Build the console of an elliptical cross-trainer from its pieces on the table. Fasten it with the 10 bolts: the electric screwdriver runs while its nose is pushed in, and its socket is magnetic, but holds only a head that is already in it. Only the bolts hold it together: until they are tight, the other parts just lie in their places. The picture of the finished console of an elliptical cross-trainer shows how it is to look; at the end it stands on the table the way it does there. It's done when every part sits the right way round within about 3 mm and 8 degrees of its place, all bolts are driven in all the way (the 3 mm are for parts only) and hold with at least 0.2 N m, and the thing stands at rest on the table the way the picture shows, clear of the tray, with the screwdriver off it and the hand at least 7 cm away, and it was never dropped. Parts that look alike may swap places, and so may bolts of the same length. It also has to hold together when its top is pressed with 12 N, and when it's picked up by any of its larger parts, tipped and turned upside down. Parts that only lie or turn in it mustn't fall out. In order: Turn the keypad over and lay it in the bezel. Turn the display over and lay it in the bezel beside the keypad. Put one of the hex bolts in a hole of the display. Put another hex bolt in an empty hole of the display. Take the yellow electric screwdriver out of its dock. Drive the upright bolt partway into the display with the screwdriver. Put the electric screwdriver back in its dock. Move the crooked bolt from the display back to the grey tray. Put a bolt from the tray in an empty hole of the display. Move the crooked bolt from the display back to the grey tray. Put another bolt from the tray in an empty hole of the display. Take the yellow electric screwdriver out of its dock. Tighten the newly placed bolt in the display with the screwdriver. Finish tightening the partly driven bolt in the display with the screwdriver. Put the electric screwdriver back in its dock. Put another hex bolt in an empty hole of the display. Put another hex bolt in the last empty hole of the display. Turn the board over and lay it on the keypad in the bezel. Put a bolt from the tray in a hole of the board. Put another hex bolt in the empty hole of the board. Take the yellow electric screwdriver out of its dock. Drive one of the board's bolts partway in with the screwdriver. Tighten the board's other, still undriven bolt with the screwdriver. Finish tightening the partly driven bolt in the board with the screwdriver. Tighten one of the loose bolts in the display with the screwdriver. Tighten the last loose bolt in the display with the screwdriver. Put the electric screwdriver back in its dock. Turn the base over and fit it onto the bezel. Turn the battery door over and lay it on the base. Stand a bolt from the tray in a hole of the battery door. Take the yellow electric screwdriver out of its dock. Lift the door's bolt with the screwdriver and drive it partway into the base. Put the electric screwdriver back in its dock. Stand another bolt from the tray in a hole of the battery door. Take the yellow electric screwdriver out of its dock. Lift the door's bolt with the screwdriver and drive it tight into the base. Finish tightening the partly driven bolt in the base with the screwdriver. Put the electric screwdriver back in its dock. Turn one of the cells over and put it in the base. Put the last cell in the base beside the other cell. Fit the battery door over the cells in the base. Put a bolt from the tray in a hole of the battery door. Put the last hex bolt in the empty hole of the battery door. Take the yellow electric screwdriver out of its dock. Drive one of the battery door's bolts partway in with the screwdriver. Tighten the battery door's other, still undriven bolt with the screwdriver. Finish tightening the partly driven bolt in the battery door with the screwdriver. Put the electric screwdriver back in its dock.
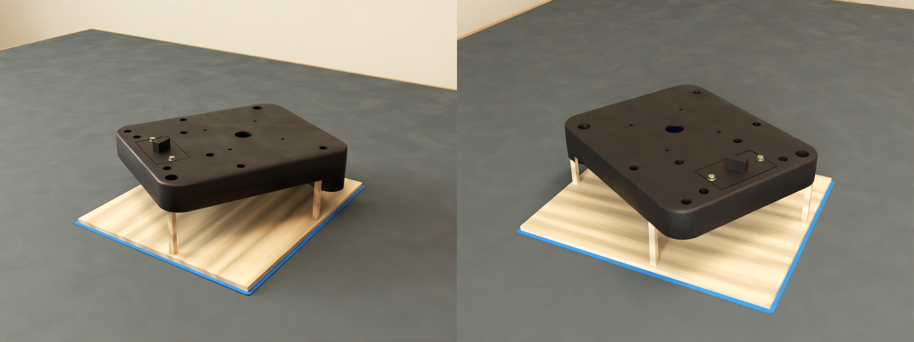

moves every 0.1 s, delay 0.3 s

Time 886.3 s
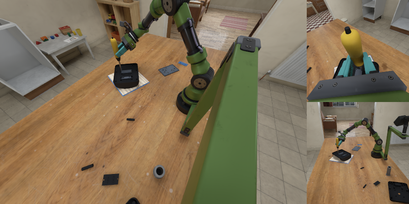C554 R438585405423552463457499590033e516516368

R500502500
R499500500
R499499500
hold
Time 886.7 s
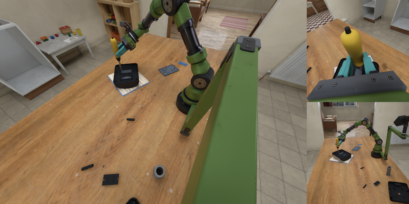C554 R438585405423552463457499590033e516516368

R500500500
hold
hold
hold
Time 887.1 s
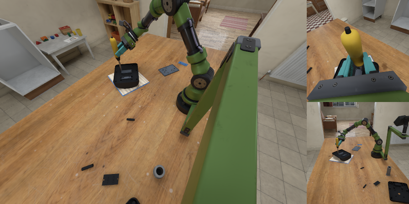C554 R438584406423552463457500590033e516516368

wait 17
R500502500
R501504500
R501505500
R500506500
R500506500
hold
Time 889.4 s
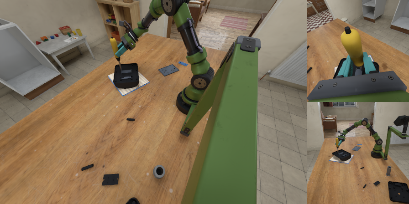C554 R438584406423552463457500590033e515516368

R501505499
hold
R500505500
hold
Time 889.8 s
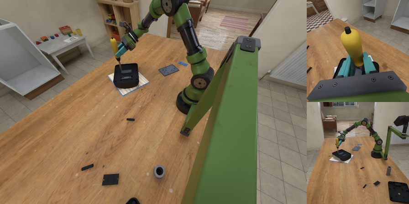C554 R438585406423552463456500590033e515516368

hold
hold
hold
R501505499
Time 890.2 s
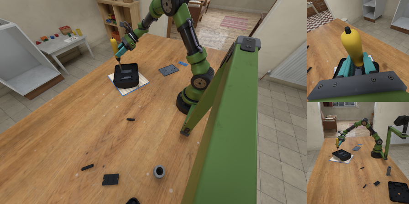C554 R438585406423552463456500590033e515516368

hold
hold
R501504500
hold
